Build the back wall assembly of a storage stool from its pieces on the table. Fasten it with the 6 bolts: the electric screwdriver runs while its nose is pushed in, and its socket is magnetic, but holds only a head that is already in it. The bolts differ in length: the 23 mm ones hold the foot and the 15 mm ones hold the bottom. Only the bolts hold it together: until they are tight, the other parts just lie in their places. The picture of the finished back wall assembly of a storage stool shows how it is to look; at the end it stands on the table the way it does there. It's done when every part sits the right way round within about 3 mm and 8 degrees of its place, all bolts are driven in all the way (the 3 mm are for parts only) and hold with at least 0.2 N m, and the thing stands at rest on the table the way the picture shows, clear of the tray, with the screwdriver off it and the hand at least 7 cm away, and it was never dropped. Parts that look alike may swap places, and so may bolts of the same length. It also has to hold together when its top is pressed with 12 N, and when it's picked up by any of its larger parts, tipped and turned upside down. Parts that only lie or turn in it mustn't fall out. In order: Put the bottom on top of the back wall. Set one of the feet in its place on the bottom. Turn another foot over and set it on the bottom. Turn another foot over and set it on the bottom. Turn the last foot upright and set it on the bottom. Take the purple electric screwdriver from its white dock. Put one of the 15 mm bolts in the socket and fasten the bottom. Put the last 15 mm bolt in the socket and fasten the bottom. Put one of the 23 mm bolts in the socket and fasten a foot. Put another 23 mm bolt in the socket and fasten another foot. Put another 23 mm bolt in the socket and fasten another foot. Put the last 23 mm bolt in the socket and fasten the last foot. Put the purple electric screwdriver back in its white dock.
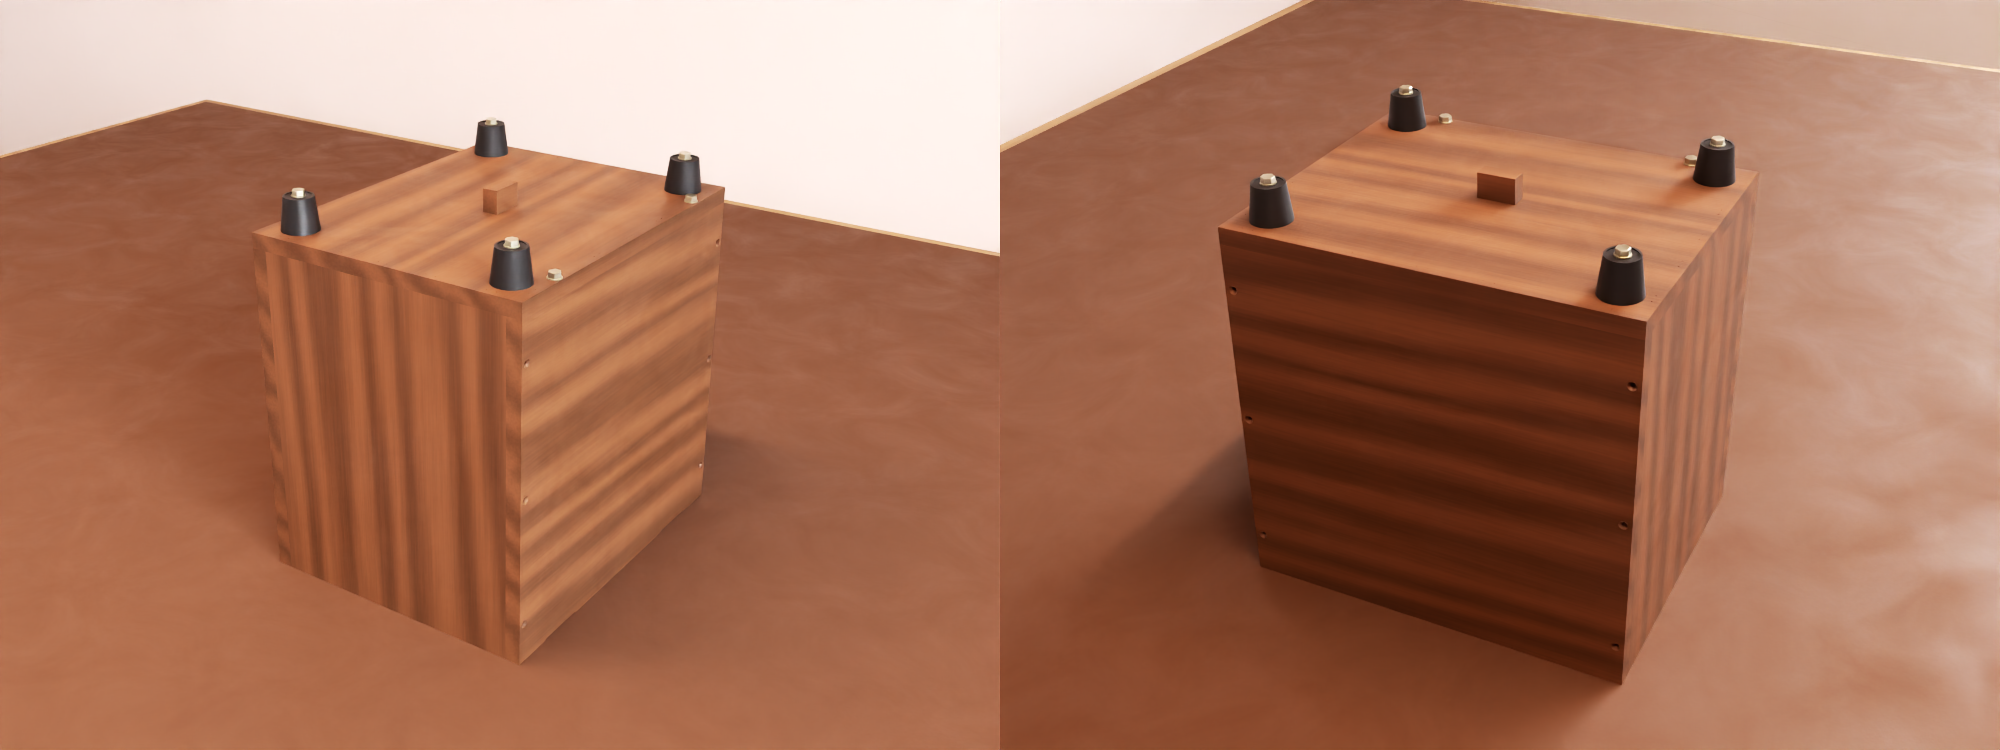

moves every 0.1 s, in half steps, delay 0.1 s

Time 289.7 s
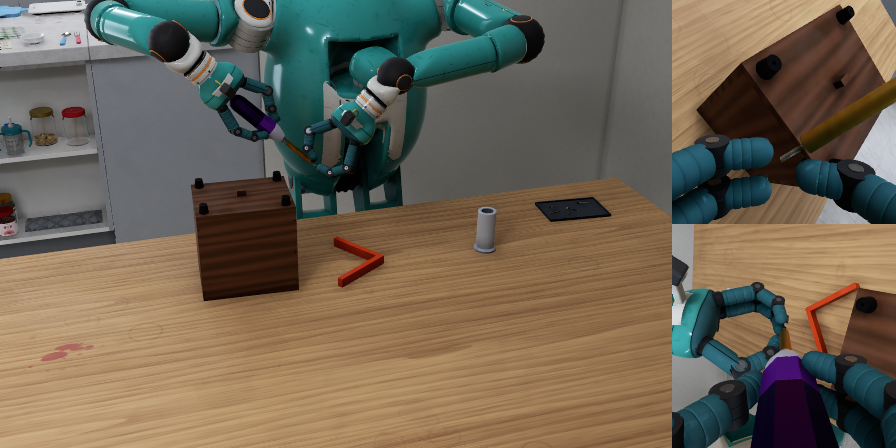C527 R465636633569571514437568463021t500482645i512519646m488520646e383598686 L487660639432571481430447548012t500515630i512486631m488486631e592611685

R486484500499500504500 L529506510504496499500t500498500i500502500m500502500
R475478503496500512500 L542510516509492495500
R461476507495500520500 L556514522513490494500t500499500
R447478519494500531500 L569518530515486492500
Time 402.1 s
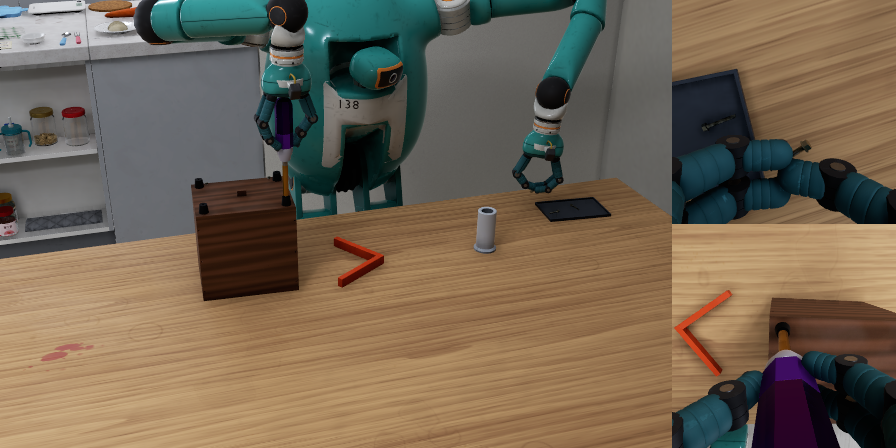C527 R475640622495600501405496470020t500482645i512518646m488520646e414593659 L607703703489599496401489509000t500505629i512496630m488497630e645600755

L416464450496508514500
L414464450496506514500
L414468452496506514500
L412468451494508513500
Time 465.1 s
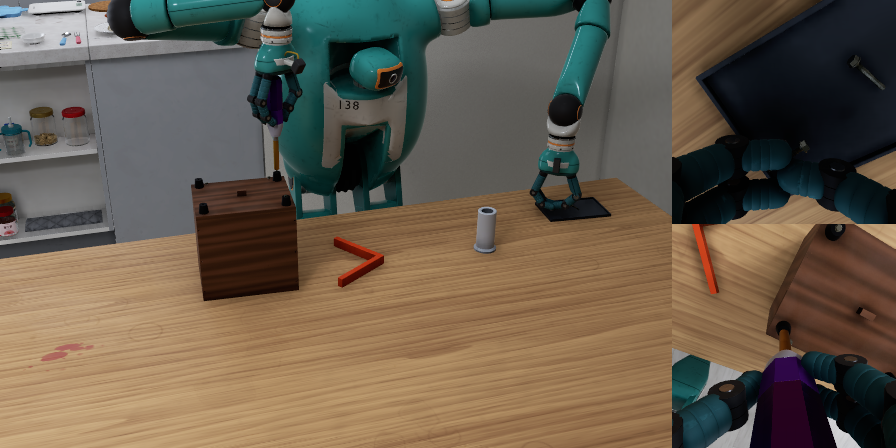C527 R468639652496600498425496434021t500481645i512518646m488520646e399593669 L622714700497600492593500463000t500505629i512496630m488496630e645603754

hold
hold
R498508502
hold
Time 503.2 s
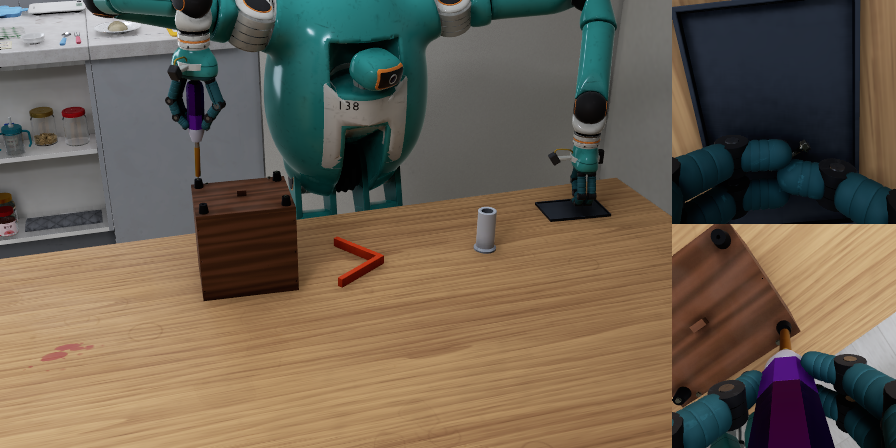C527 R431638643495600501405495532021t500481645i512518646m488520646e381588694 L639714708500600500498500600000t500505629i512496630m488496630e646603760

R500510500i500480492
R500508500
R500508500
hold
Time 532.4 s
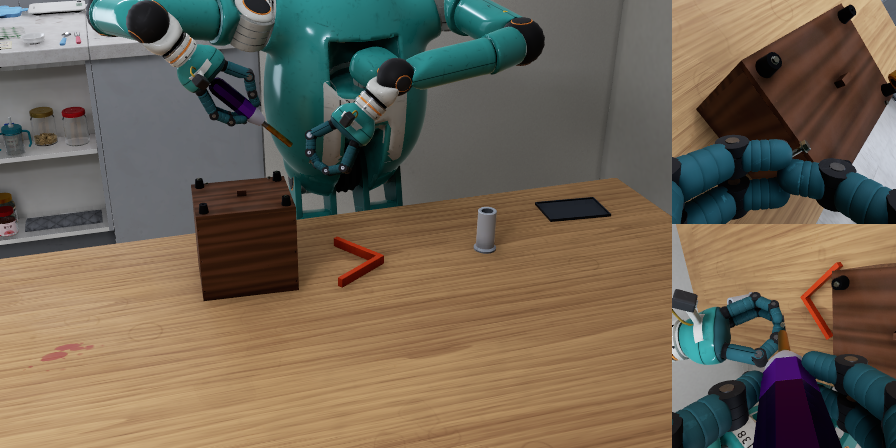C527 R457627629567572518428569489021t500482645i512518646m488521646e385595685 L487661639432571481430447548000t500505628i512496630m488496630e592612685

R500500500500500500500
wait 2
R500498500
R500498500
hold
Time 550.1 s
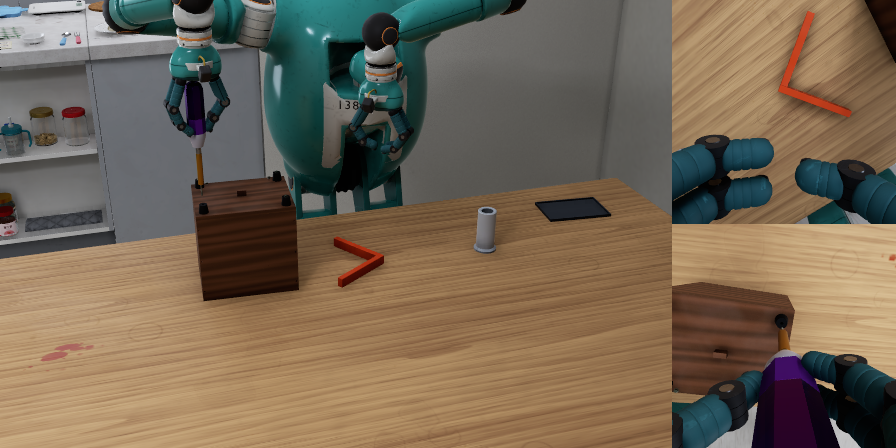C527 R436629615495600501409496460021t500481645i512518646m488520646e397591672 L519655646500600500409500541011t500515629i512486630m488486630e582586685

Rt500525489
hold
hold
R502500498t500526488
R503504496i500480492
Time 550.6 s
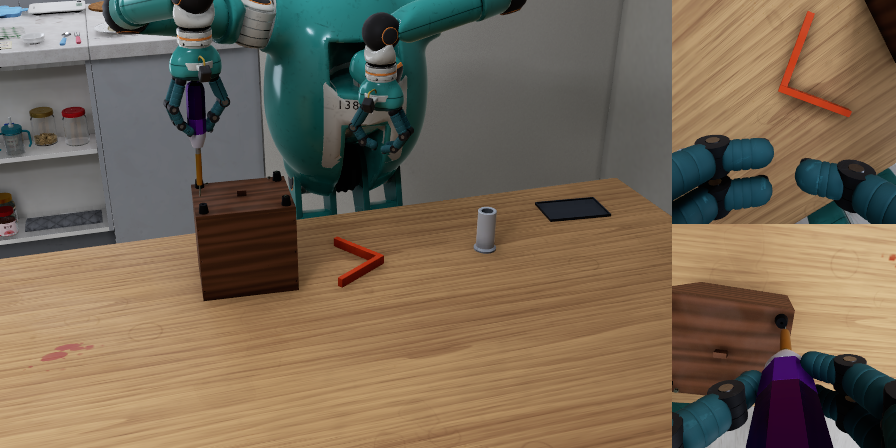C527 R436629615495600501409496460021t500481645i512518646m488520646e397591672 L519655646500600500409500541011t500515629i512486630m488486630e582586685

R502508498
R500510500
R500508500
R500508500
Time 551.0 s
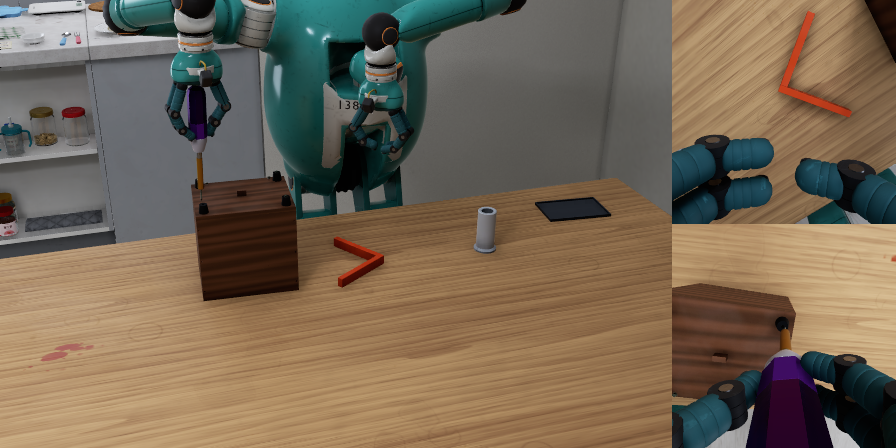C527 R436632614495600501409496460021t500481645i512518646m488520646e397592672 L519655646500600500409500541011t500515629i512486630m488486630e582586685

R500506500
R500504500
R500504502
R502504502
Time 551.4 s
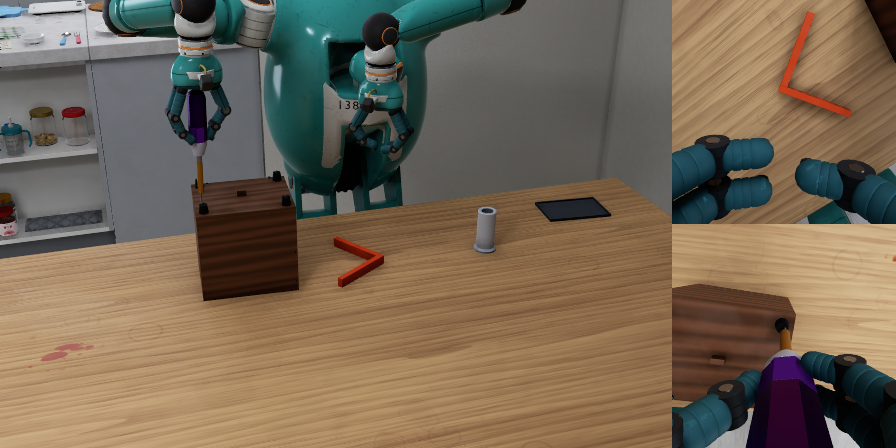C527 R436633614495600501409496460021t500481645i512518646m488520646e396592672 L519655646500600500409500541011t500515629i512486630m488486630e582586685

R502502500
hold
R500500500
hold
hold
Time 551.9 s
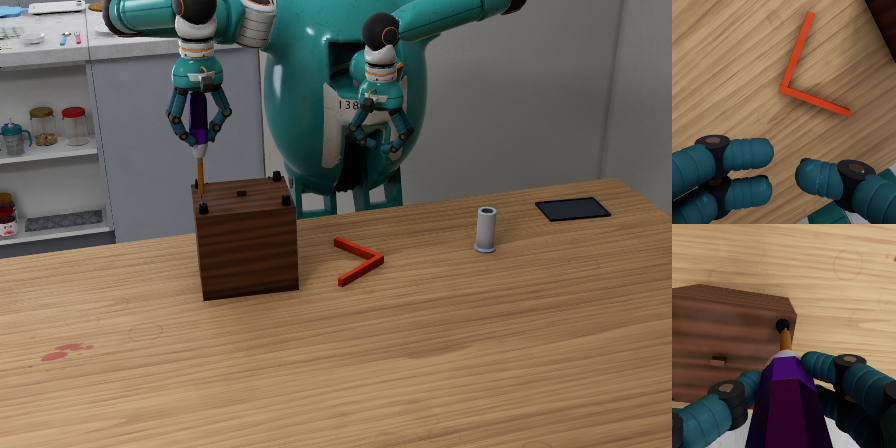C527 R437634614495600501409496460021t500481645i512518646m488520646e396592672 L519655646500600500409500541011t500515629i512486630m488486630e582586685

hold
hold
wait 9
Rt500527487
hold
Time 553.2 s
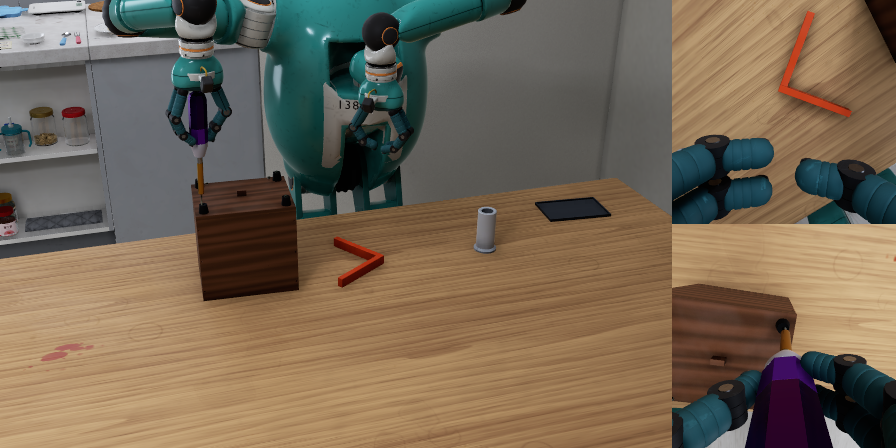C527 R437634614495600501409496460021t500481645i512518646m488520646e396592672 L519655646500600500409500541011t500515629i512486630m488486630e582586685

hold
R500498500
R500494500
R502492500
R502492500
hold
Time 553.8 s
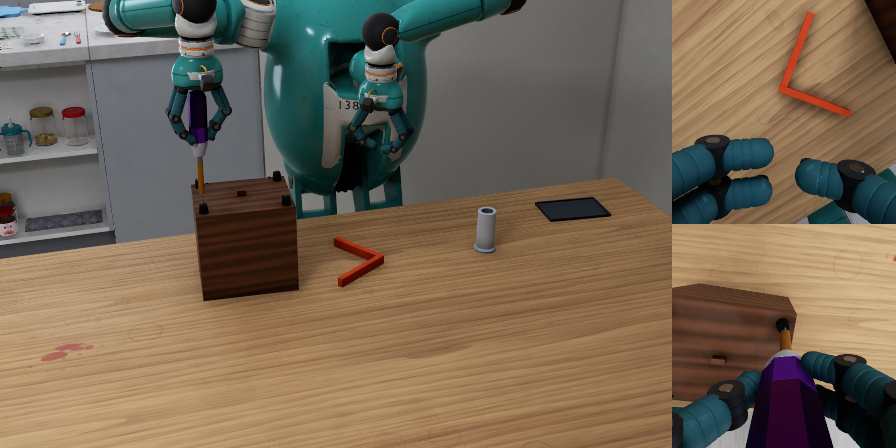C527 R437633614495600501409496460021t500481645i512518646m488520646e396592672 L519655646500600500409500541011t500515629i512486630m488486630e582586685

hold
R500500500
R500504500 L500500500
R500504500m500477490
R500504500
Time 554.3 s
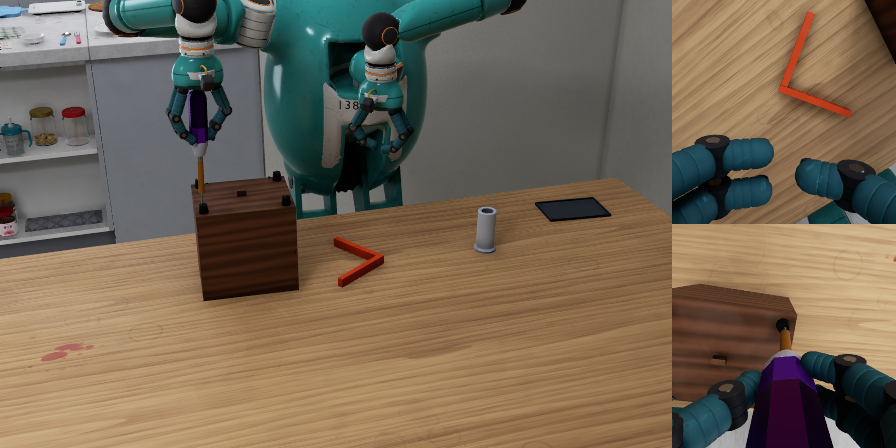C527 R437633614495600501409496460021t500481645i512518646m488520646e396592672 L519655646500600500409500541011t500515629i512486630m488486630e582586685

hold
hold
R498502500
hold
hold
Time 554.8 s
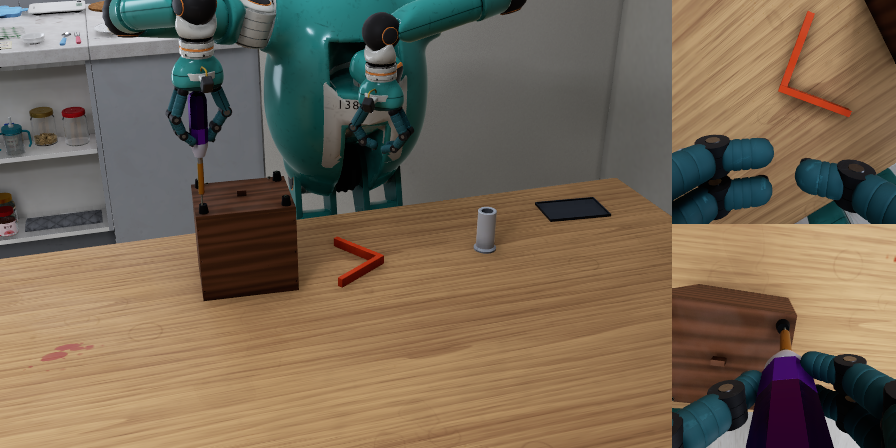C527 R437634614495600501409496460021t500481645i512518646m488520646e396592672 L519655646500600500409500541011t500515629i512486630m488486630e582586685

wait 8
R500500500
R500496502
R500492502
R500490500
R502492500
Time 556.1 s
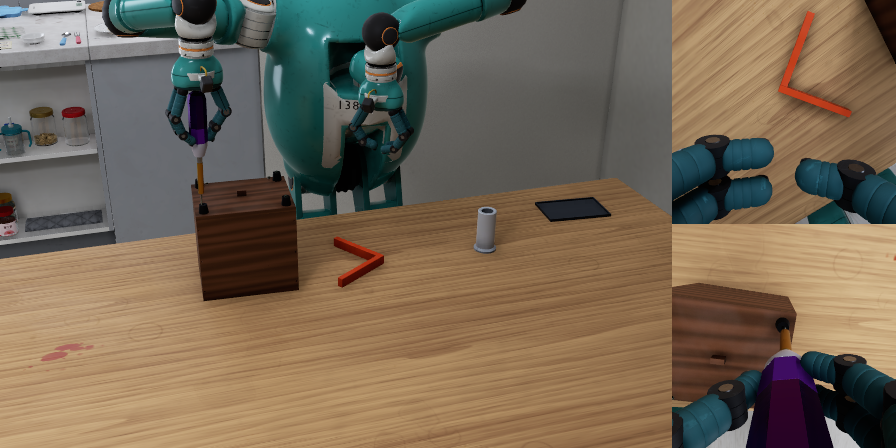C527 R436633614495600501409496460021t500481645i512518646m488520646e396592672 L519655646500600500409500541011t500515629i512486630m488486630e582586685

R502498500
R500500500
R500502500
R500504500
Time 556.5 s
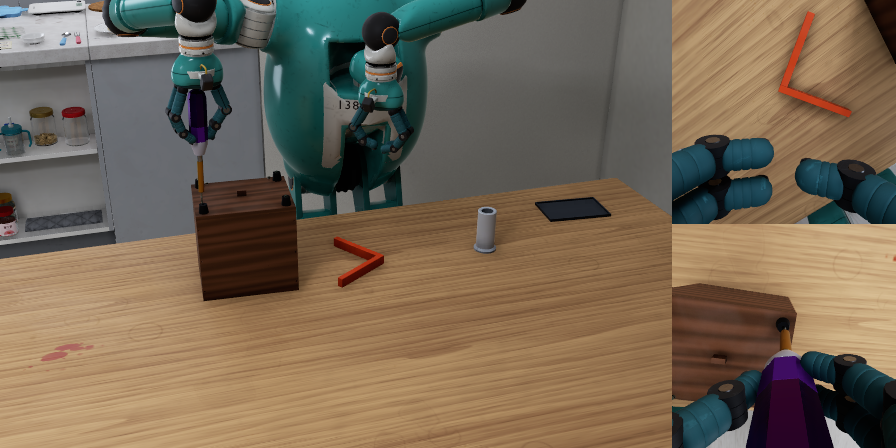C527 R437633614495600501409496460021t500481645i512518646m488520646e396592672 L519655646500600500409500541011t500515629i512486630m488486630e582586685

R500504500
R500502500
hold
hold
hold
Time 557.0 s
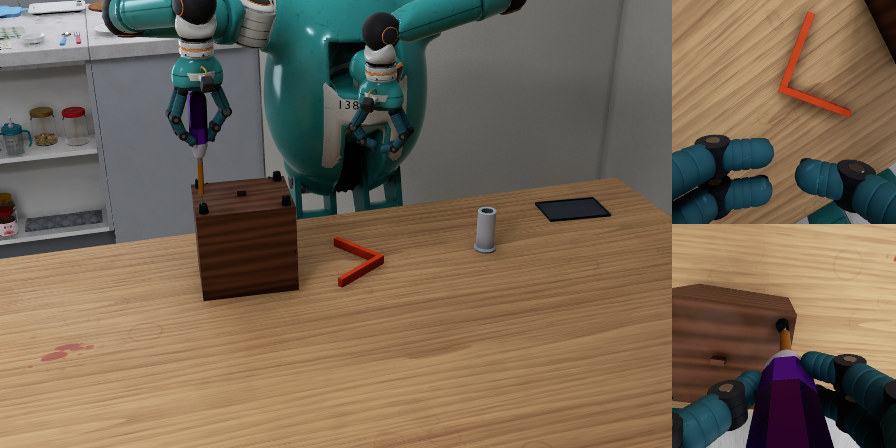C527 R437634614495600501409496460021t500481645i512518646m488520646e396592672 L519655646500600500409500541011t500515629i512486630m488486630e582586685

hold
hold
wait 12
R500498500
R500494500
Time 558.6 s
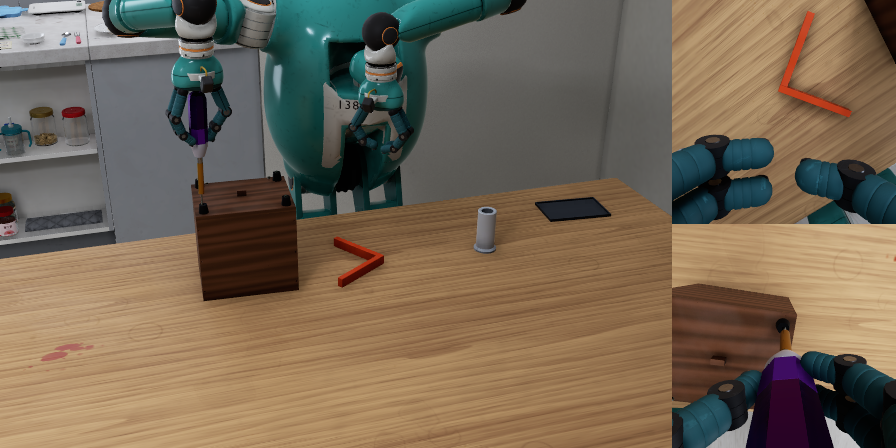C527 R437634614495600501409496460021t500481645i512518646m488520646e396593672 L519655646500600500409500541011t500515629i512486630m488486630e582586685

R502488500
R502482502
R502480502
R500480502
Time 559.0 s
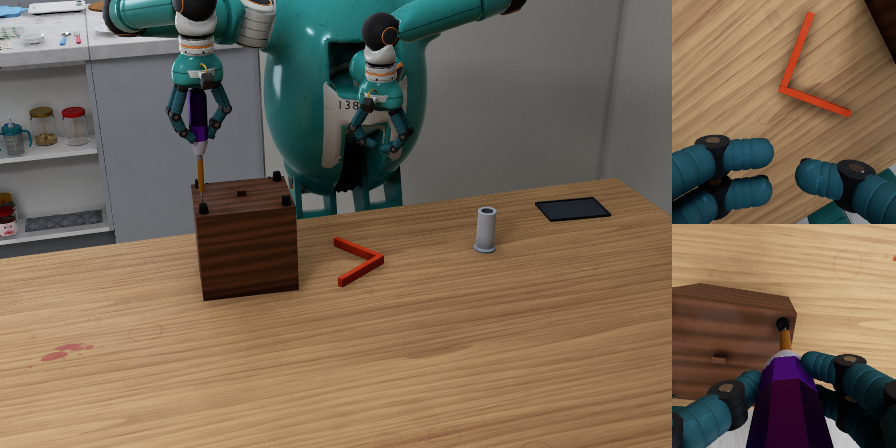C527 R437632614495600501409496460021t500481645i512518646m488520646e396592672 L519655646500600500409500541011t500515629i512486630m488486630e582586685

R500486500
R500492500
hold
hold
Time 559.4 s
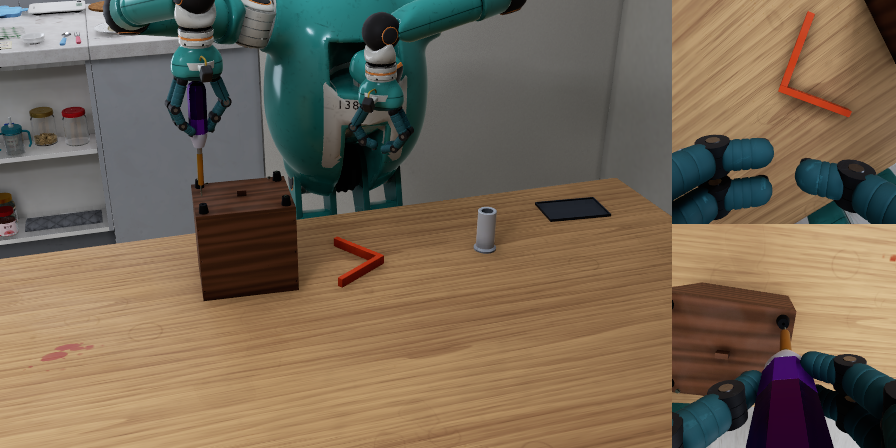C527 R437629615495600501409496460021t500481645i512518646m488520646e397591672 L519655646500600500409500541011t500515629i512486630m488486630e582586685

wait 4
Rt500527486
hold
hold
hold
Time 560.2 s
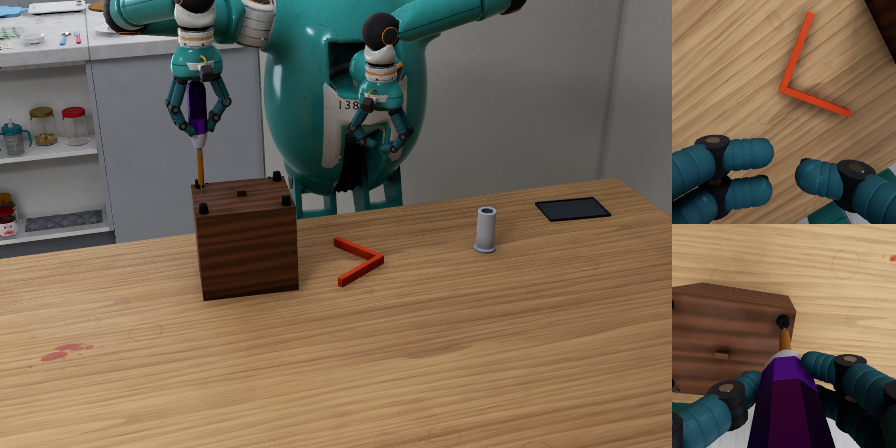C527 R437629615495600501409496460021t500481645i512518646m488520646e397591672 L519655646500600500409500541011t500515629i512486630m488486630e582586685

Rt500527487
hold
hold
hold
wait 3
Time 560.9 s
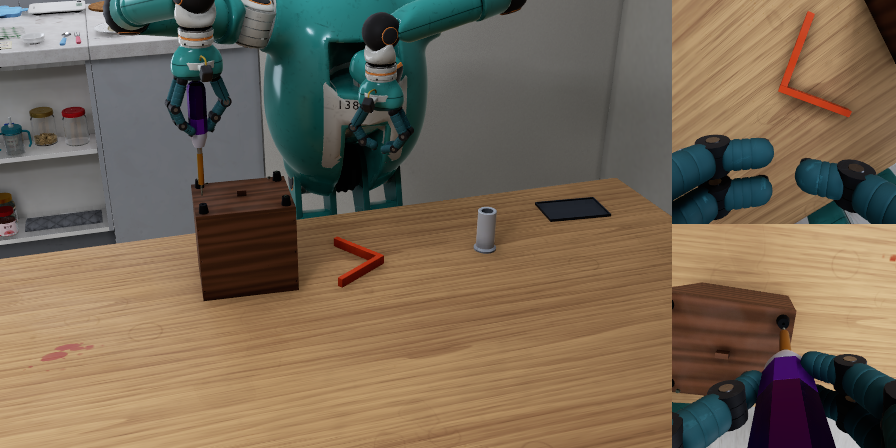C527 R437629615495600501409496460021t500481645i512518646m488520646e397591672 L519655646500600500409500541011t500515629i512486630m488486630e582586685

hold
R502500498m500477491
R502502498
R502506498
R502508500
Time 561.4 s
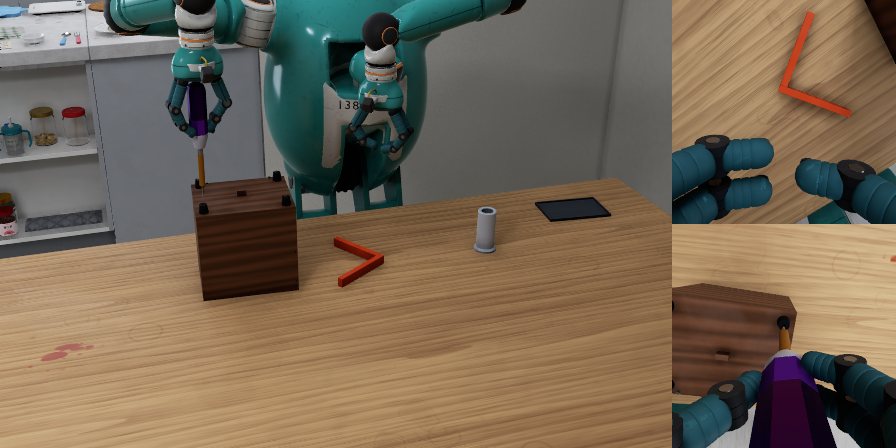C527 R437630614495600501409496460021t500481645i512518646m488520646e397591671 L519655646500600500409500541011t500515629i512486630m488486630e582586685

R500508500m500477490
R498508500
R500508502
R500508502
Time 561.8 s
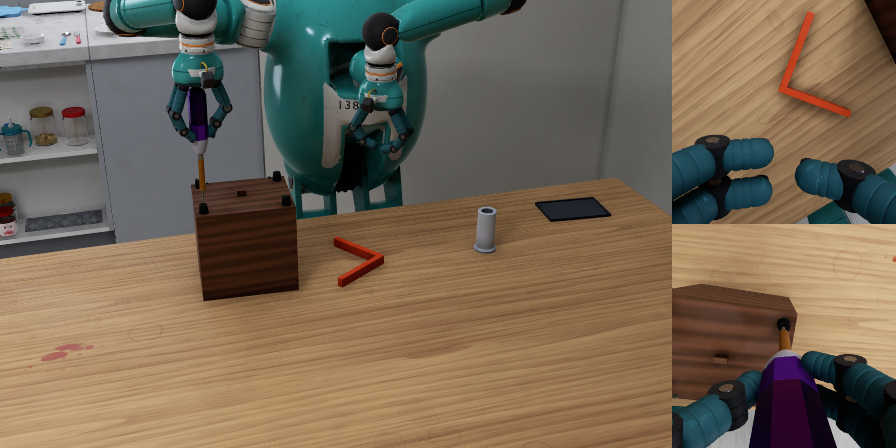C527 R437632614495600501409496460021t500481645i512518646m488520646e397592671 L519655646500600500409500541011t500515629i512486630m488486630e582586685

R500506500
R500504500
R500502500
R500502500
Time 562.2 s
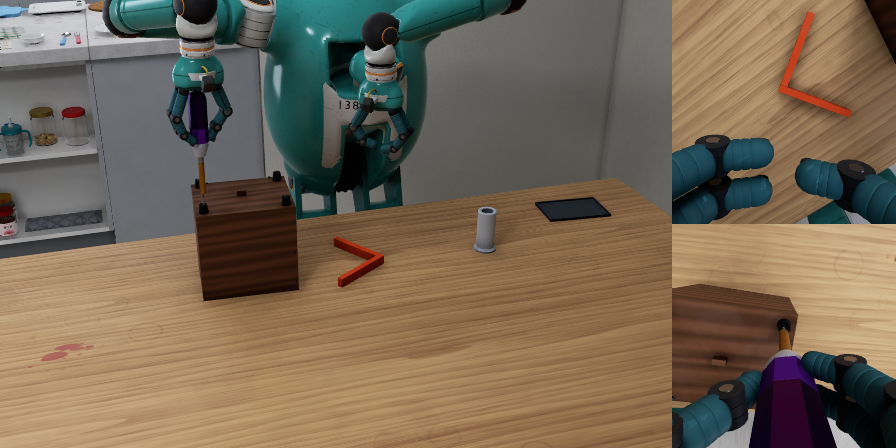C527 R437634614495600501409496460021t500481645i512518646m488520646e396593672 L519655646500600500409500541011t500515629i512486630m488486630e582586685

hold
R500500500
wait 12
R500498500
R500496500
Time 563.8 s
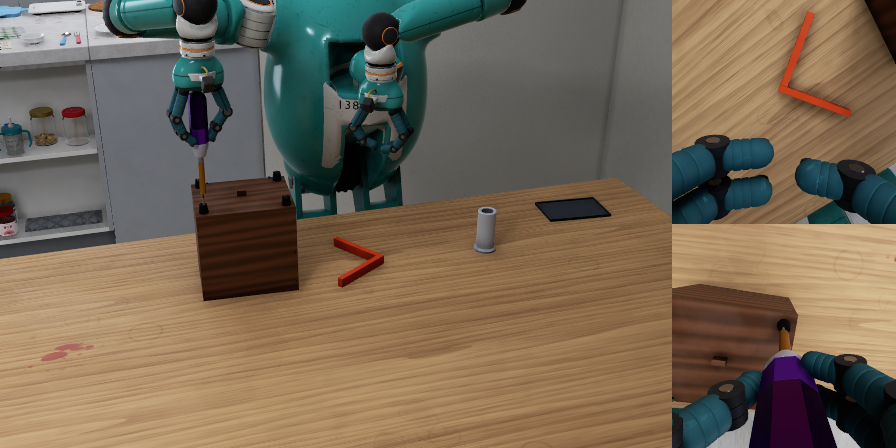C527 R437634614495600501409496460021t500481645i512518646m488520646e396593672 L519655646500600500409500541011t500515629i512486630m488486630e582586685

R500492500
R500490500
hold
Ri500480492
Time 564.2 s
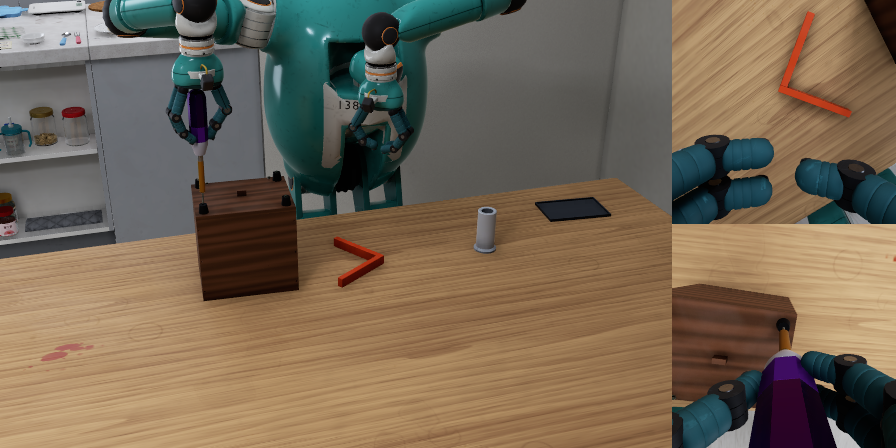C527 R437633614495600501409496460021t500481645i512518646m488520646e397592672 L519655646500600500409500541011t500515629i512486630m488486630e582586685

R502500500
R500502500
R500504500
R500504502
hold
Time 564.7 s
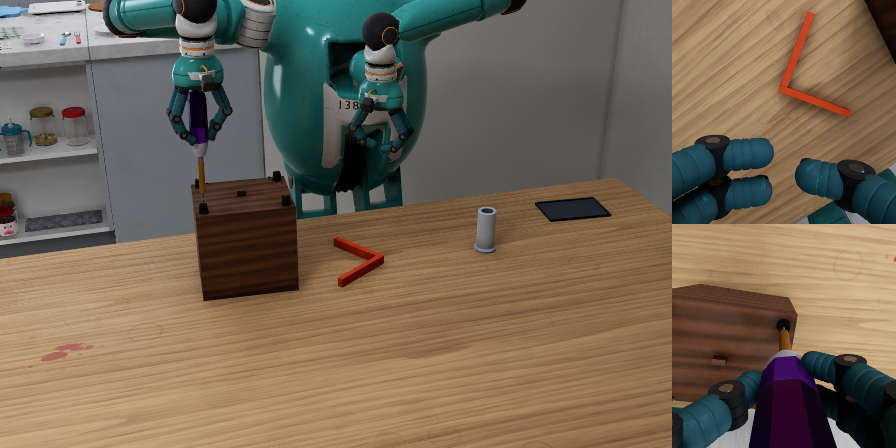C527 R437633614495600501409496460021t500481645i512518646m488520646e396593672 L519655646500600500409500541011t500515629i512486630m488486630e582586685

hold
hold
hold
hold
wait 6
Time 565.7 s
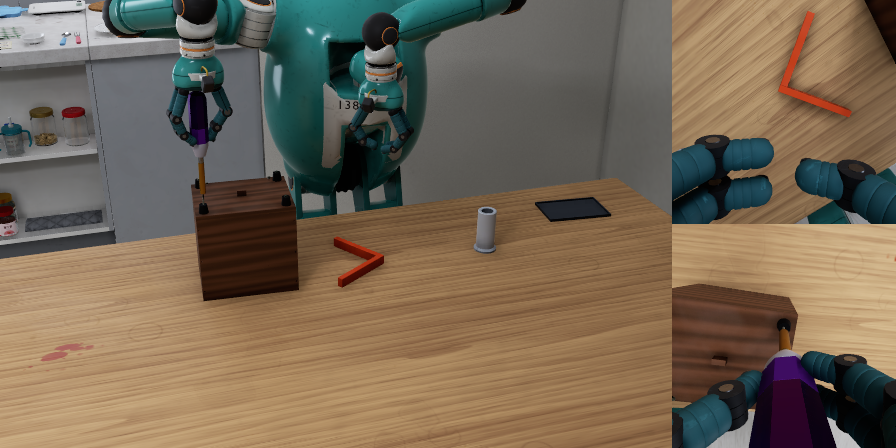C527 R437634614495600501409496460021t500481645i512518646m488520646e396593672 L519655646500600500409500541011t500515629i512486630m488486630e582586685

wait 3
R500496500
R500492500
R500492500
R500494500
hold
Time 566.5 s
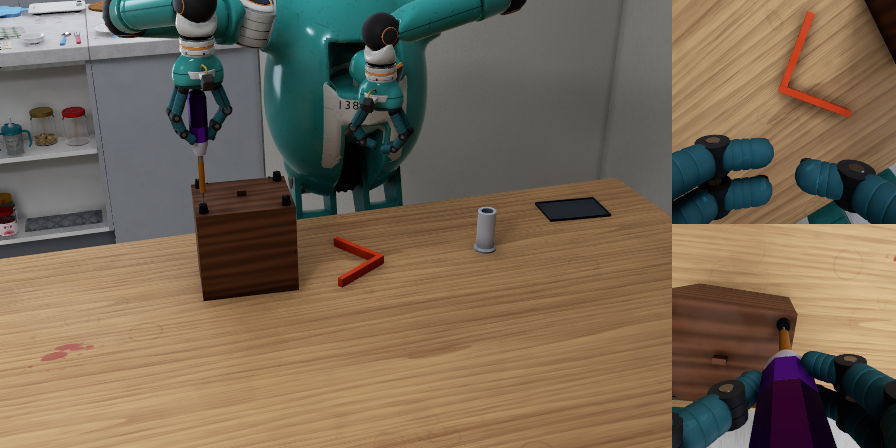C527 R437633614495600501409496460021t500481645i512518646m488520646e396592672 L519655646500600500409500541011t500515629i512486630m488486630e582586685

R500500500
R500502500
R500504500
R500504500
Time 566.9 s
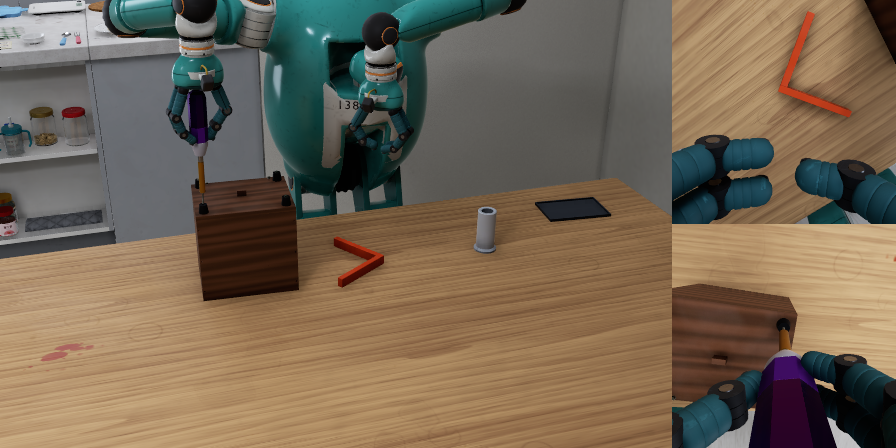C527 R437633614495600501409496460021t500481645i512518646m488520646e396593672 L519655646500600500409500541011t500515629i512486630m488486630e582586685

hold
R500500502
hold
hold
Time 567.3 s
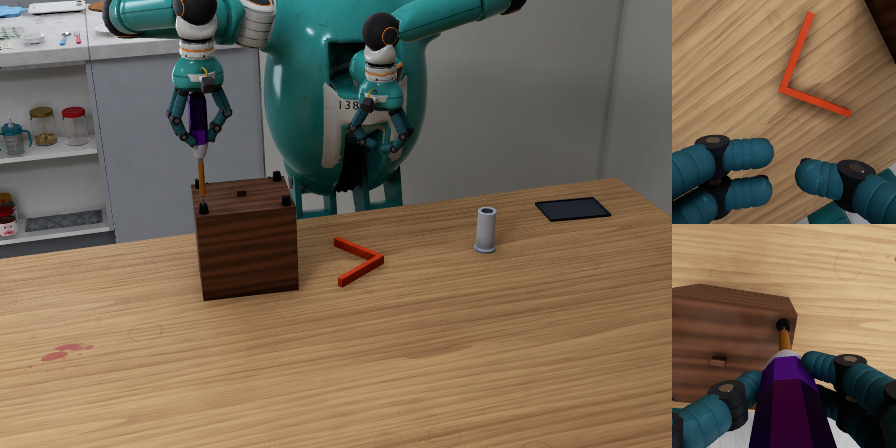C527 R437634614495600501409496460021t500481645i512518646m488520646e396593672 L519655646500600500409500541011t500515629i512486630m488486630e582586685

R502496500
hold
hold
R500498500
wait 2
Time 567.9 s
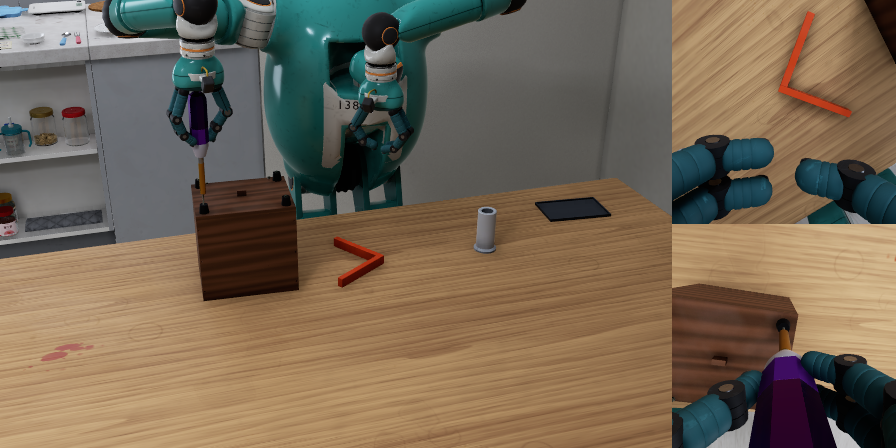C527 R437634614495600501409496460021t500481645i512518646m488520646e396593672 L519655646500600500409500541011t500515629i512486630m488486630e582586685

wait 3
R500500500
R500504500
R500506500
R500508502
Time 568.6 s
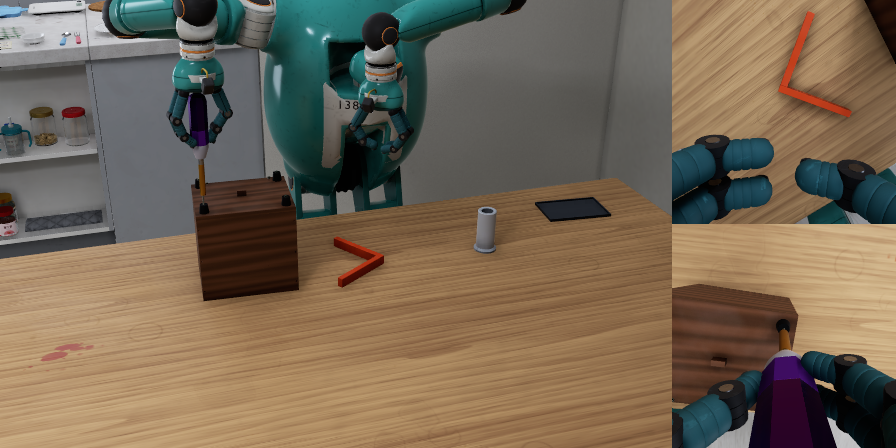C527 R437635614495600501409496460021t500481645i512518646m488520646e396593672 L519655646500600500409500541011t500515629i512486630m488486630e582586685

R500508502
R500508500
R500508500e500496502
R502510500
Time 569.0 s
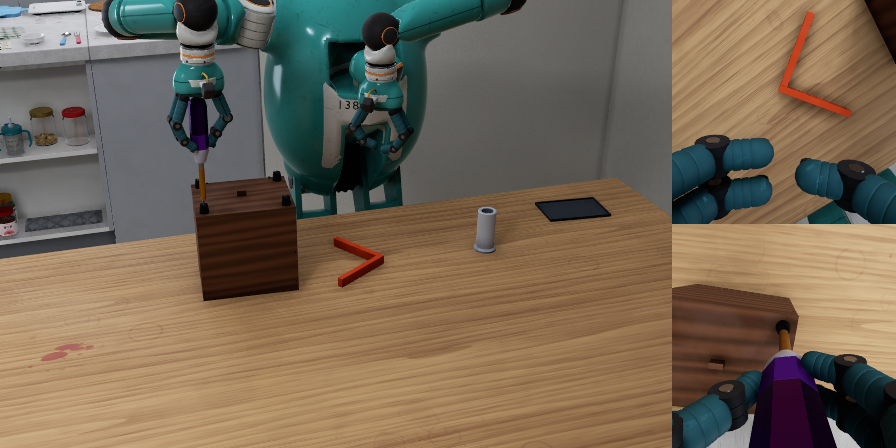C527 R437637614495600501409496460021t500481645i512518646m488520646e396594672 L519655646500600500409500541011t500515629i512486630m488486630e582586685

R502508500
R500510500
R500514500
Rm500477491
